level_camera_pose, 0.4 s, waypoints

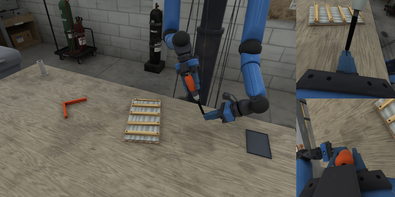R 202 456 726, 24 82 -52, -80 48 37, 39. L 282 590 687, -73 59 35, 42 -1 91, 1. Base. Camera 665, 0 58 82, 100 -1 0
R550614432524582448420548537039 L570648422427559535542499591001 B500500500

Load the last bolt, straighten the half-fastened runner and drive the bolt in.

R551615431525582448420548537001 L570647422427558535542500591000
